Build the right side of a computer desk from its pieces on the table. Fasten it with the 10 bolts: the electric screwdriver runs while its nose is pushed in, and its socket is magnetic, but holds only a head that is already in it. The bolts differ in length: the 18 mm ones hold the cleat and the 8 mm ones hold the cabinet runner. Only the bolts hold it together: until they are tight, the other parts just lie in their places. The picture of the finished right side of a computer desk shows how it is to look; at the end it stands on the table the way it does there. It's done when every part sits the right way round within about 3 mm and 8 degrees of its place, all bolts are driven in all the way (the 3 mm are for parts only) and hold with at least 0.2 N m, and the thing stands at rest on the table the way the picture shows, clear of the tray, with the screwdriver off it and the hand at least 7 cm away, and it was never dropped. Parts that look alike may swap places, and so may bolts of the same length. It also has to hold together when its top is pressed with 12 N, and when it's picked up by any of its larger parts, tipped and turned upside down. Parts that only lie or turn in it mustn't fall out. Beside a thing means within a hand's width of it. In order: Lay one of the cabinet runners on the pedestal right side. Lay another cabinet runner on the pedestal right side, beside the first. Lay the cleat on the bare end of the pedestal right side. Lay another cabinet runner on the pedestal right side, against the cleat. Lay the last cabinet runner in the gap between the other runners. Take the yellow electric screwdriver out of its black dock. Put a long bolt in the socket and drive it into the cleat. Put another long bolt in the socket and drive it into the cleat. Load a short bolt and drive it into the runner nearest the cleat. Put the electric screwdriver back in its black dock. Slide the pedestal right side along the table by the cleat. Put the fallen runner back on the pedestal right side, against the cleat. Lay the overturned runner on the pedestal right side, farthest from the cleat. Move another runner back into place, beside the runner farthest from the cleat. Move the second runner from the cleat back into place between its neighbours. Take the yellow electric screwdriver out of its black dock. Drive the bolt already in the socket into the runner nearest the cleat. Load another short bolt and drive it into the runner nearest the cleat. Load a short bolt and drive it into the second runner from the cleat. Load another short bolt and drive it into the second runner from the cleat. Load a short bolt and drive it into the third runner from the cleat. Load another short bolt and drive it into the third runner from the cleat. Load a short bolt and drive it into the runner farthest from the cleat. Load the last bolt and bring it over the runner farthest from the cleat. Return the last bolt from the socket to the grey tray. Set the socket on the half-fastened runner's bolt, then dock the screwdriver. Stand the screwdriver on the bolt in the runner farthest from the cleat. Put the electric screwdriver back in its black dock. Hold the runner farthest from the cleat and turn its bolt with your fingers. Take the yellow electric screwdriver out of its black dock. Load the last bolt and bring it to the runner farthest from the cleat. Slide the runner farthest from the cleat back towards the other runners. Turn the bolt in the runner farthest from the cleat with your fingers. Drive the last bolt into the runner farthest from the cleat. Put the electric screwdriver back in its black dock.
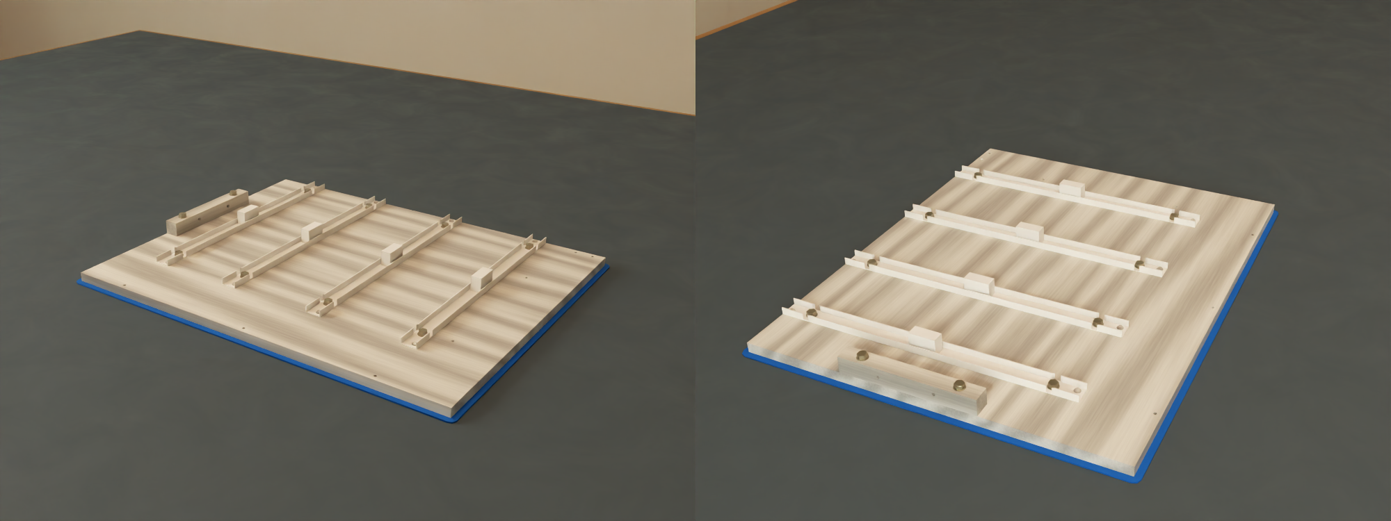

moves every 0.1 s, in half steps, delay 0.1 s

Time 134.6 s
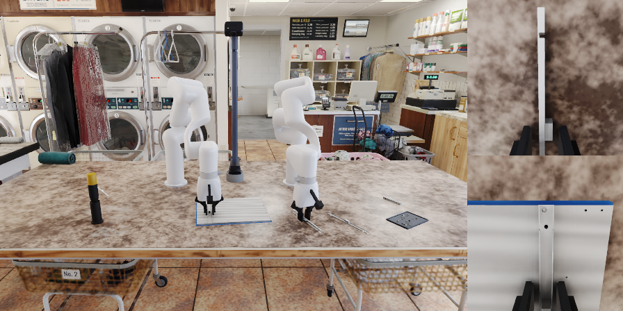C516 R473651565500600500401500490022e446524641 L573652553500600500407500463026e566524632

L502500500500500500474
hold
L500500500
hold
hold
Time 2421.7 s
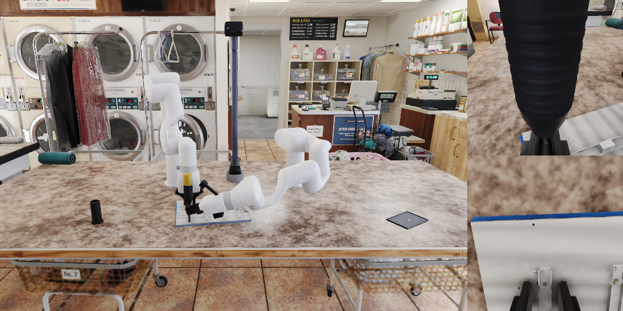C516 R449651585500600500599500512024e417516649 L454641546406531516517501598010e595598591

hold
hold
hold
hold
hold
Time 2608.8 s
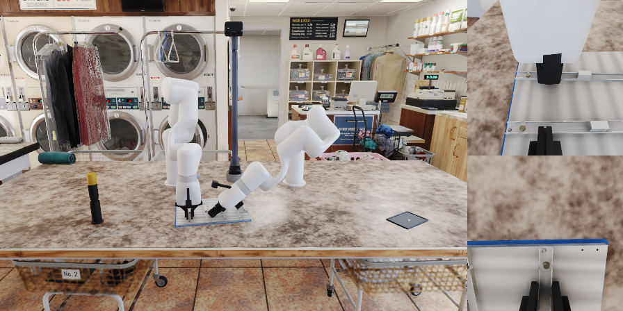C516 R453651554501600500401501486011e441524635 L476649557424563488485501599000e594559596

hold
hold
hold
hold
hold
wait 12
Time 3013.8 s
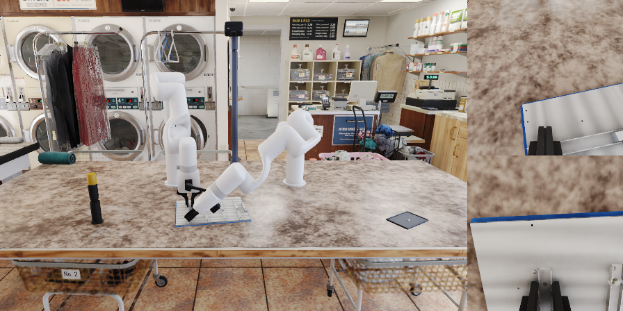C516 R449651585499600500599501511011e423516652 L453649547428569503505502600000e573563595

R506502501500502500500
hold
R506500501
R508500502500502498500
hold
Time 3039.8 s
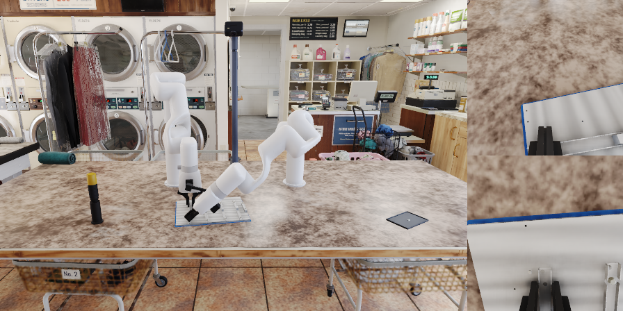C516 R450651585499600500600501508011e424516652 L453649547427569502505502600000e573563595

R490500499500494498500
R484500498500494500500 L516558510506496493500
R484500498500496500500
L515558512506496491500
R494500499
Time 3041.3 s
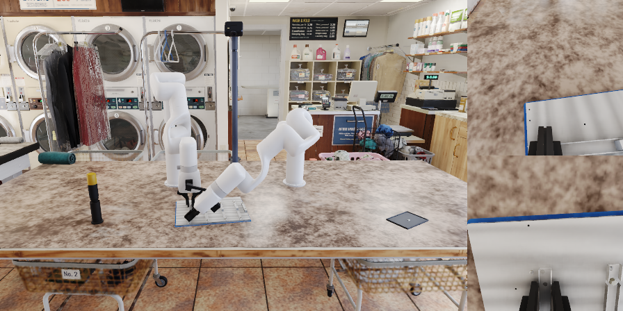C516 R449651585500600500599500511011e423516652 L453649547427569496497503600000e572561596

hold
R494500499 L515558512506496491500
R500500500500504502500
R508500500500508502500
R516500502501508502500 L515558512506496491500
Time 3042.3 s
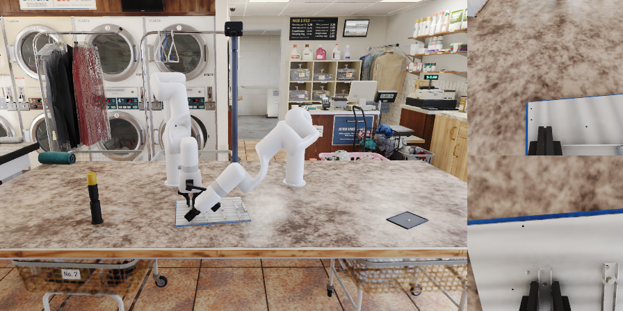C516 R450651585499600501600501508011e424516652 L453649547427568492492503600000e571561596

R480500497500492500500
R484500496500496500500 L515558512506498491500
L515558512506496491500
R494500499
R500500498500504502500 L515558512506496493500
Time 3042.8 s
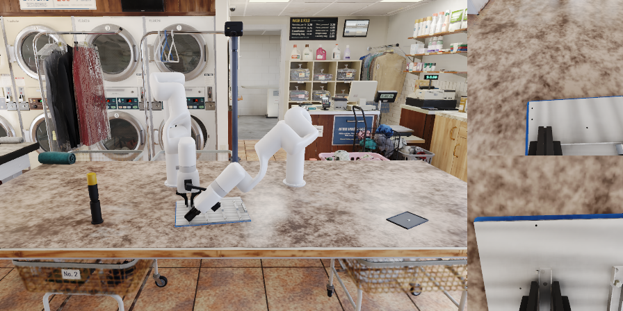C516 R448651585500600500599500513011e423516652 L453649547428568490489502599000e570560597

R508500500500508502500
R516500500500508500500
R514500501500506500500 L515558512506496491500
hold
R502500500500498500500 L515558512508496492500
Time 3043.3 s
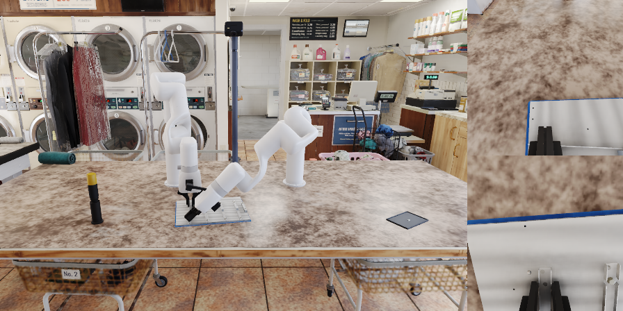C516 R450651585499600500600501508011e424516652 L453649547428568488486503599000e569559597

R492500498500496500500
R486500497500494500500 L515558512506498493500
R483500496500494500500 L515558512506498493500
R484500496500496500500 L515558512506496491500
L515558512506496491500
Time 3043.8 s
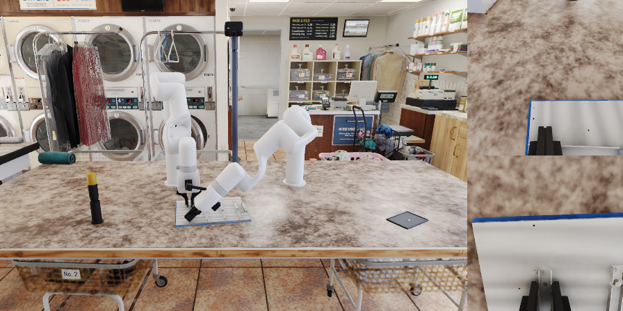C516 R448651585499600501599500513011e423516652 L453649547428568487484502599000e569559597

R492500498500502502500
R500500498500504502500 L516558510508498494500
R508502500500506502500 L516558510508496492500
R516502502500508500500
R514502501500506500500 L515558512506496491500
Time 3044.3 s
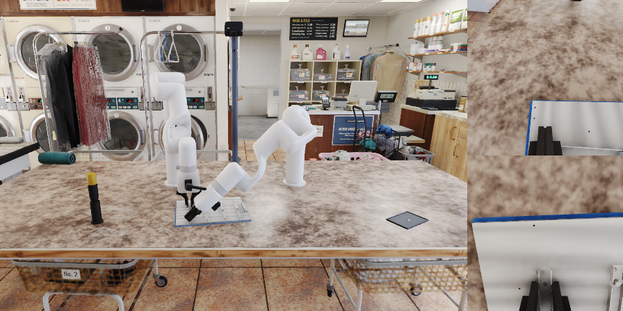C516 R449651585499600500599500511011e423516652 L453649547428568485481502598000e568558598

R508502502 L515558512506496493500
R500502500 L515558512506496493500
R494502500500496500500
R486502499500492500500
R482502498500492500500 L515558512508496492500
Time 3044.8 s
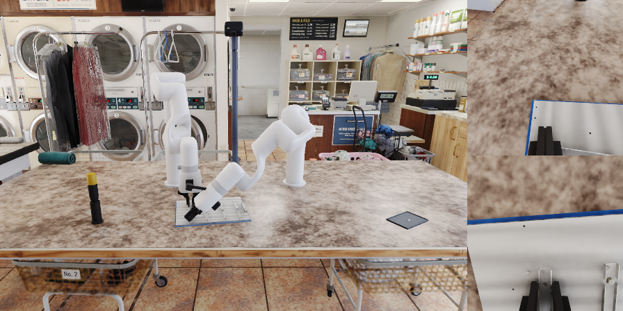C516 R450651585499600500600501509011e424516652 L453649547429568482478503598000e567558598

R484502498
R490502498500500500500 L515558512506496491500
R494502499500502502500
R502502500500504502500
R508500500500506502500 L515558512508498494500
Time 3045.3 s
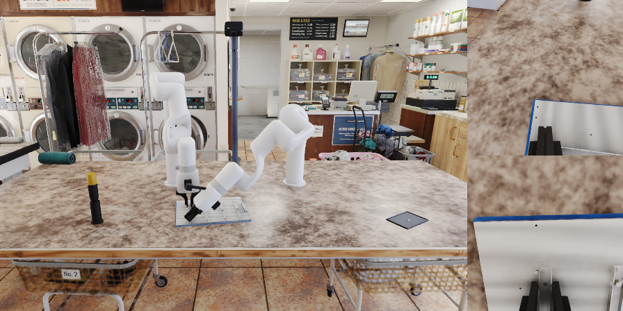C516 R448651585500600500599500513011e423516652 L453649547429568480475503597000e565557599

R516500502500508500500 L515558512508496494500
R514500501500506500500
L515558512506496491500
R504500501
hold
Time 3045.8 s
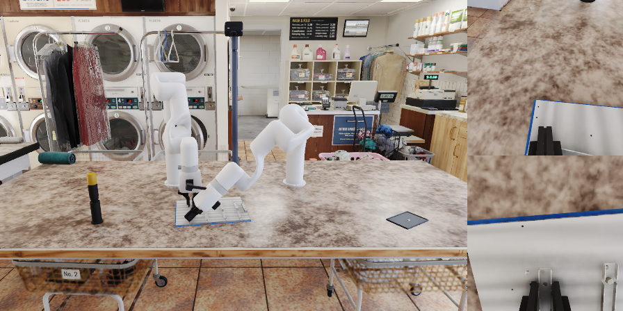C516 R450651585499600500600501508011e424516652 L453649547430568478473502596000e565557600

hold
hold
hold
hold
hold
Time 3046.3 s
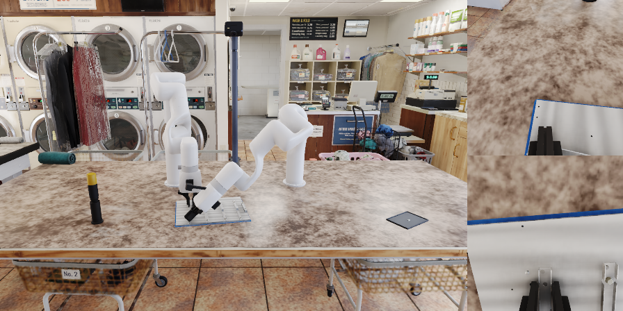C516 R450651585499600500600501508011e424516652 L453649547430568478472503596000e564556600

hold
hold
hold
hold
hold
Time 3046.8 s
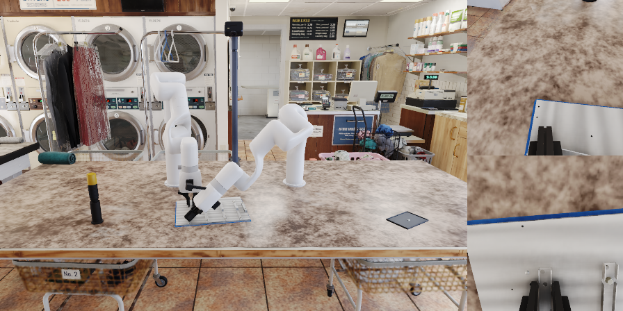C516 R450651585499600500600501508011e424516652 L453649547430568478472503596000e564556600

hold
hold
hold
hold
hold
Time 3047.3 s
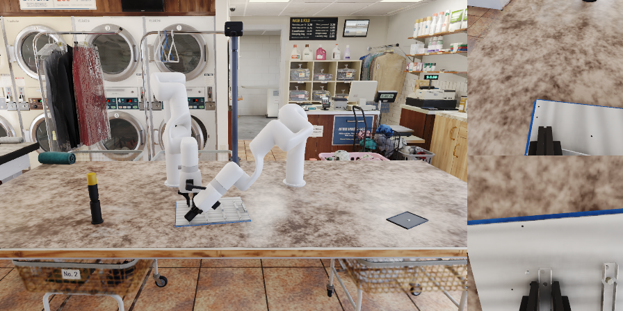C516 R450651585499600500600501508011e424516652 L453649547430568478472503596000e564556600

hold
hold
hold
hold
hold
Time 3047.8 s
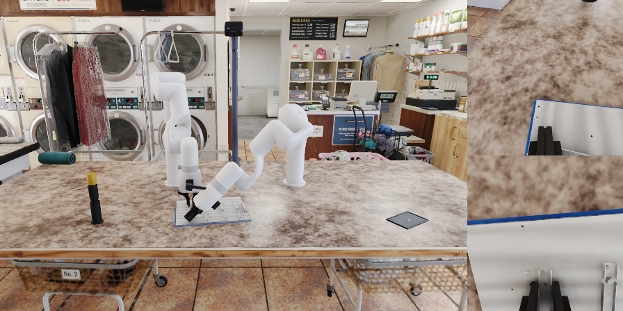C516 R450651585499600500600501508011e424516652 L453649547430568478472503596000e564556600

hold
hold
hold
hold
hold
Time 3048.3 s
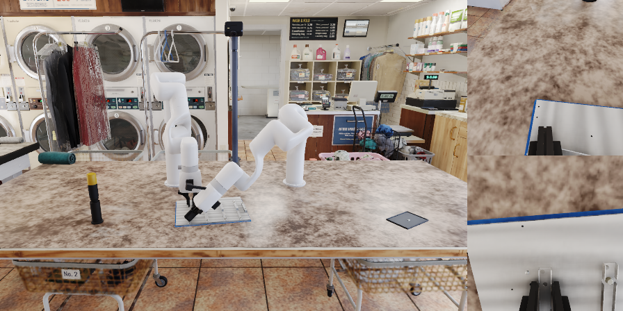C516 R450651585499600500600501508011e424516652 L453649547430568478472503596000e564556600

hold
hold
hold
hold
hold
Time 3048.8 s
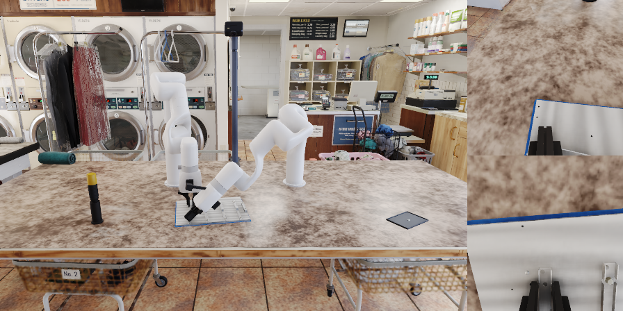C516 R450651585499600500600501508011e424516652 L453649547430568478472503596000e564556600

hold
hold
hold
hold
hold
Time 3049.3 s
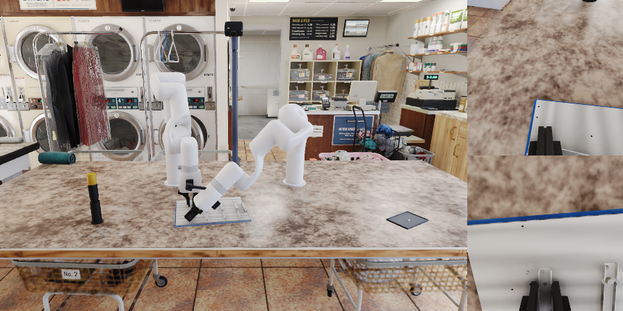C516 R450651585499600500600501508011e424516652 L453649547430568478472503596000e564556600

hold
hold
hold
hold
hold
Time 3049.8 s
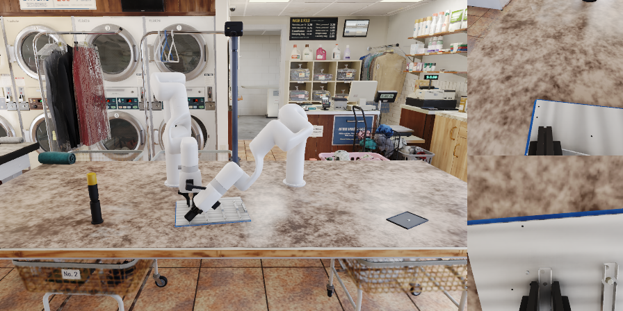C516 R450651585499600500600501508011e424516652 L453649547430568478472503596000e564556600

hold
hold
hold
hold
hold
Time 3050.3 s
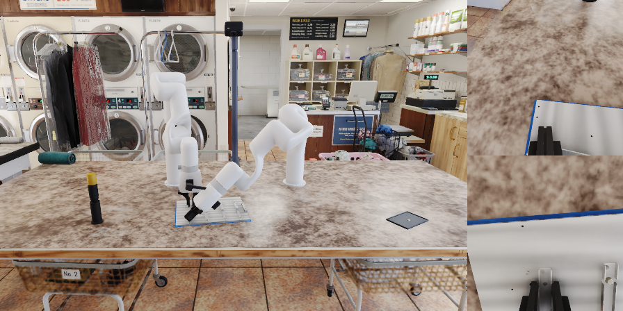C516 R450651585499600500600501508011e424516652 L453649547430568478472503596000e564556600

hold
hold
hold
hold
hold
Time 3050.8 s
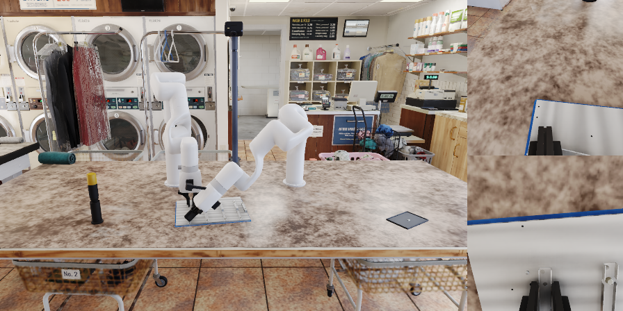C516 R450651585499600500600501508011e424516652 L453649547430568478472503596000e564556600

hold
hold
hold
hold
hold
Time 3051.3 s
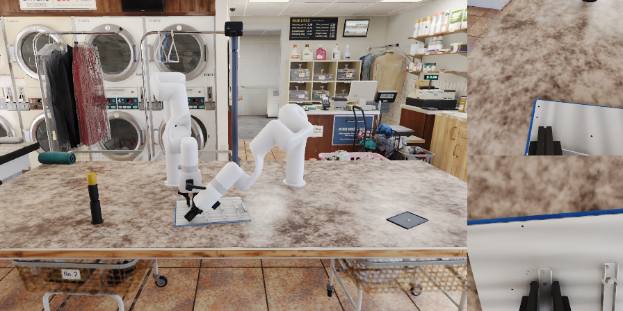C516 R450651585499600500600501508011e424516652 L453649547430568478472503596000e564556600

hold
hold
L514556510
L512548509
L511540507
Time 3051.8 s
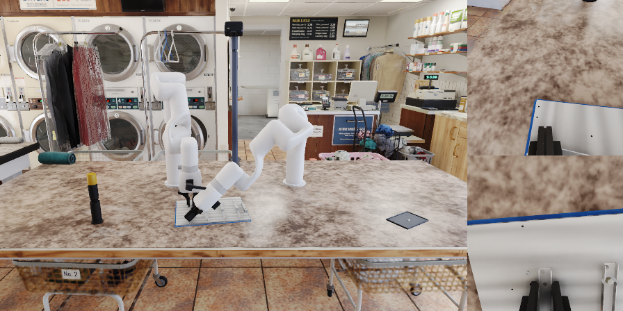C516 R450651585499600500600501508011e424516652 L453649547430568478472502596000e564556600

L507534506
L505526503
L503520503
L501514502
L502508500
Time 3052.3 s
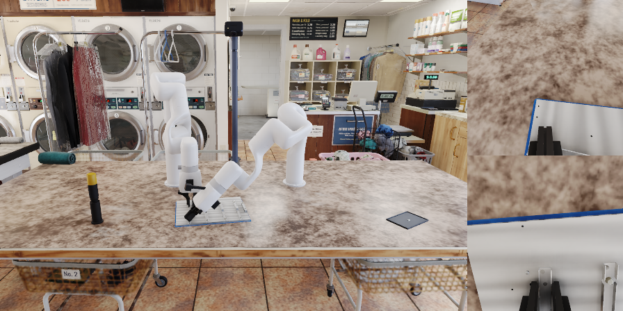C516 R450651585499600500600501508011e424516652 L453649546431570479472501596000e563555601

L500504500502500499500
L498502500
L498500500
L500498500
L500496500500506500514
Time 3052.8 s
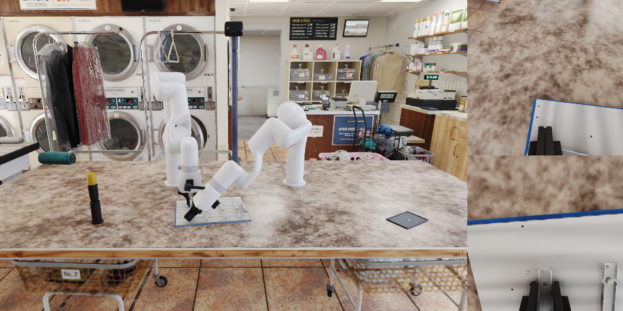C516 R450651585499600500600501508011e424516652 L453648546432571480472500596000e563554601

L500496500500518500504
L499496498500528500500
L498498500500532500500
L500498502500532500500
L500500500502532500500
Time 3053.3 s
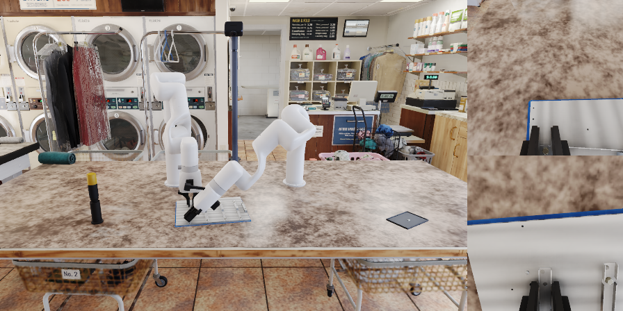C516 R450651585499600500600501508011e424516652 L453648546430571492490501599010e568558598

L502500499501524502500
L502500500
L500498502500504500500
hold
L500500498
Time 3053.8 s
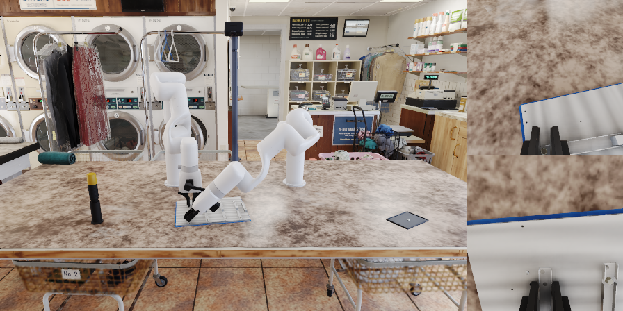C516 R450651585499600500600501508011e424516652 L453648547430571505507500600010e571562596

hold
hold
hold
hold
hold
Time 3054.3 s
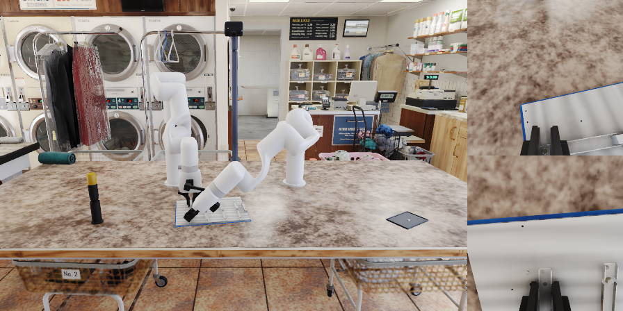C516 R450651585499600500600501508011e424516652 L453648547430571505507500600010e571562596

hold
hold
hold
hold
hold
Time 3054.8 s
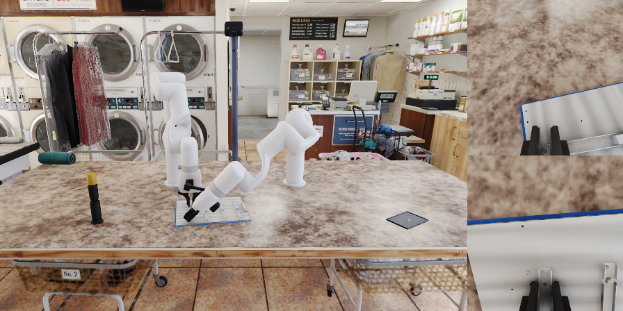C516 R450651585499600500600501508011e424516652 L453648547430571504507500600010e571562596

hold
hold
hold
hold
hold
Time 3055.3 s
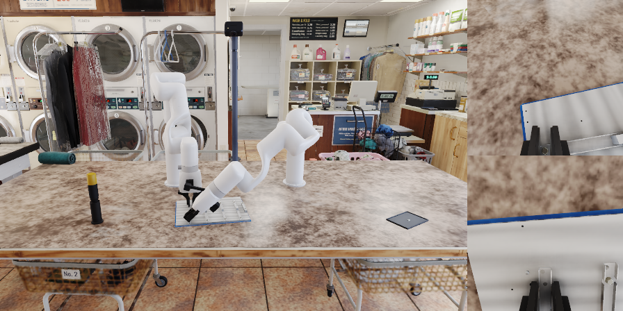C516 R450651585499600500600501508011e424516652 L453648547430571504507500600010e571562596

hold
hold
hold
hold
hold
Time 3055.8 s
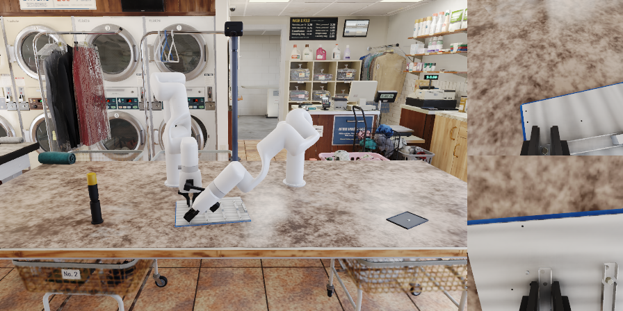C516 R450651585499600500600501508011e424516652 L453648547430571504507500600010e571562596

hold
hold
hold
hold
hold
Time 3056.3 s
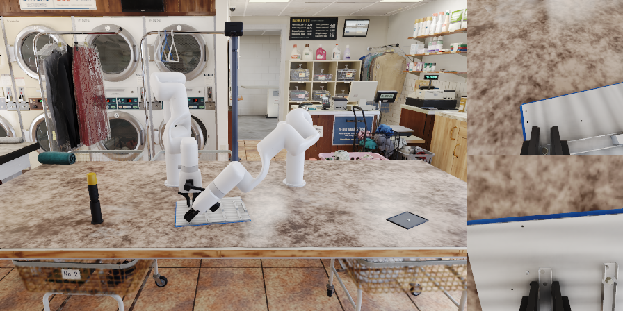C516 R450651585499600500600501508011e424516652 L453648547430571504507500600010e571562596

hold
hold
hold
hold
hold
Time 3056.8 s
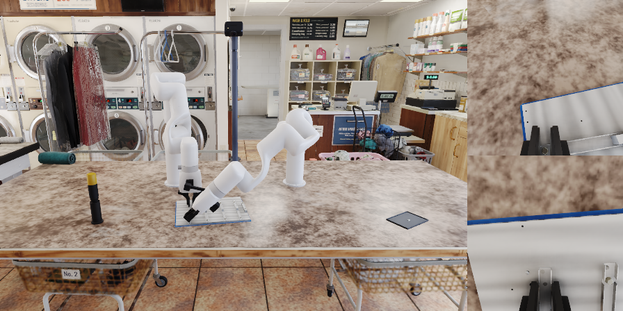C516 R450651585499600500600501508011e424516652 L453648547430571504507500600010e571562596

hold
hold
hold
hold
hold
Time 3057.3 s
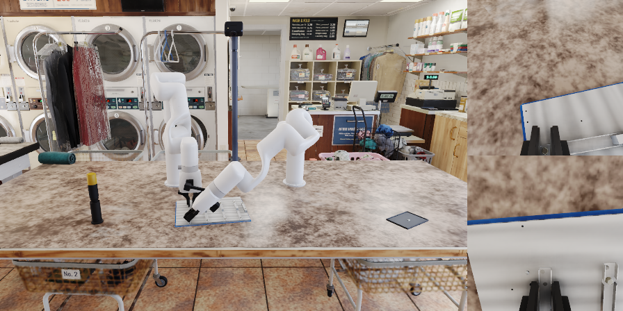C516 R450651585499600500600501508011e424516652 L453648547430571504507500600010e571562596

hold
hold
hold
hold
hold
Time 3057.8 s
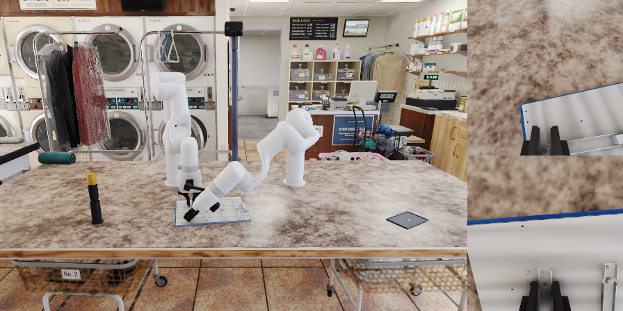C516 R450651585499600500600501508011e424516652 L453648547430571504507500600010e571562596

hold
hold
hold
hold
hold
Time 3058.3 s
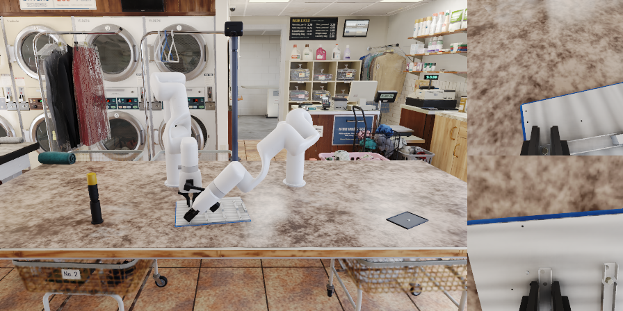C516 R450651585499600500600501508011e424516652 L453648547430571504507500600010e571562596

hold
hold
hold
hold
hold
